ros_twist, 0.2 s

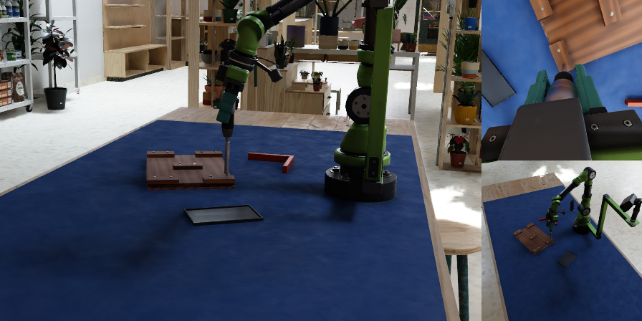R 328 50 176, 29 4 -96, 15 -99 1, 37. Camera -34 1545 434, 20 -95 -23, -98 -21 2

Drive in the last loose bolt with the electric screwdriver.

twist: {linear: {x: 0.003, y: -0.001, z: -0.009}, angular: {x: 0.00, y: 0.00, z: 0.00}}
gripper: {position: 0.000}
